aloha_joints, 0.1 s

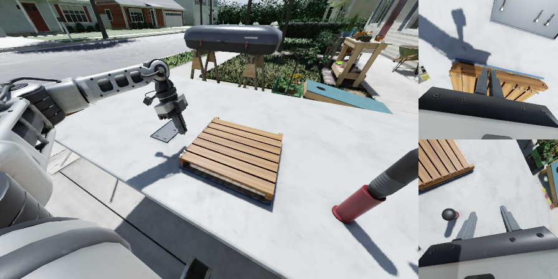R joints 98 61 -61 106 -90 88 -30, 490 -245 301, 56 26 -79, 82 -31 48, 52. L joints 84 68 -80 92 -75 87 115, 450 331 82, 0 -32 -95, 100 4 -1, 6. Torso joints 278. Base. Head 28 40. Camera 115 40 401, 68 36 -64, 47 -88 0
[1.460, 1.193, -1.398, 1.603, -1.316, 1.510, 2.014, 0.06, 1.709, 1.060, -1.064, 1.850, -1.567, 1.529, -0.517, 0.47, 0.278, 0.000, 0.000, 0.000, 0.489, 0.700]

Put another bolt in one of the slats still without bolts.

[1.421, 1.228, -1.371, 1.614, -1.167, 1.437, 1.969, 0.00, 1.708, 1.057, -1.062, 1.847, -1.568, 1.532, -0.517, 0.47, 0.277, 0.000, 0.000, 0.000, 0.487, 0.700]
